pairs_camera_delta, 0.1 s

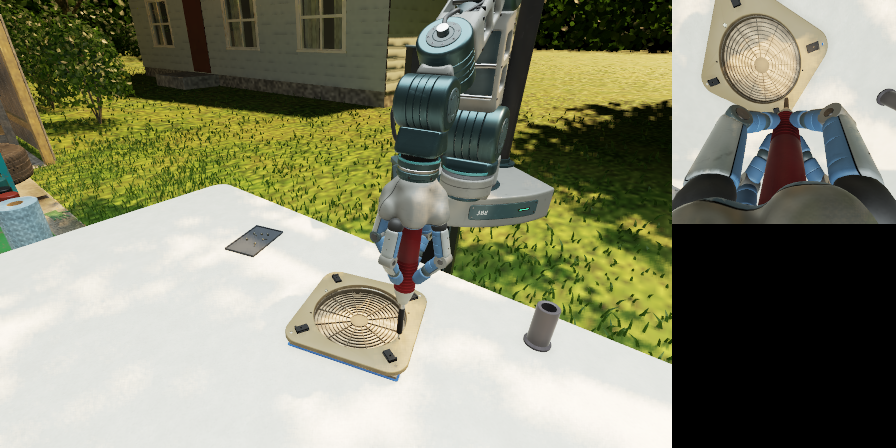R 113 73 590, -3 90 44, 76 31 -57, 27, tips 0 -21 156, 24 0 156, 0 25 156, -23 0 157. Base. Camera 523, 0 -88 -47

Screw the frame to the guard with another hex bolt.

position x=+0 y=+1 z=+0 grip=-15 thumb thumb_x=+1 thumb_y=+21 thumb_z=-11 index index_x=-40 index_y=-1 index_z=-28 middle middle_x=+5 middle_y=-36 middle_z=-23 ring ring_x=+38 ring_y=-1 ring_z=-27 | base forward=+0 left=+0 turn_left=+0.0
